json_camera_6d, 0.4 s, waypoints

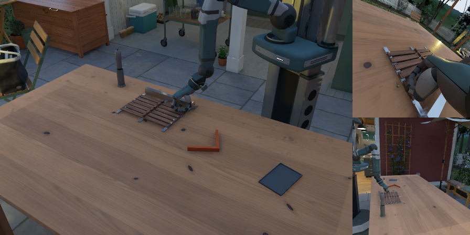R 21 -25 1592, -2 94 35, -100 -3 3, 0, tips 17 40 106, 19 51 108, 6 44 69. Base. Camera 880, -1 -83 -55
{"arm": {"position": [0.021, -0.025, 1.592], "rotation": [-0.037, 0.351, -0.936, -0.999, -0.028, 0.029], "gripper": 0.000, "thumb": [0.017, 0.040, 0.106], "index": [0.019, 0.051, 0.108], "middle": [0.006, 0.044, 0.069]}, "base": [0.000, 0.000, 0.000]}

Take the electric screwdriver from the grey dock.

{"arm": {"position": [0.019, -0.039, 1.599], "rotation": [-0.065, 0.351, -0.934, -0.998, -0.043, 0.053], "gripper": 0.000, "thumb": [0.018, 0.042, 0.105], "index": [0.020, 0.049, 0.107], "middle": [0.006, 0.044, 0.069]}, "base": [0.000, 0.000, 0.000]}
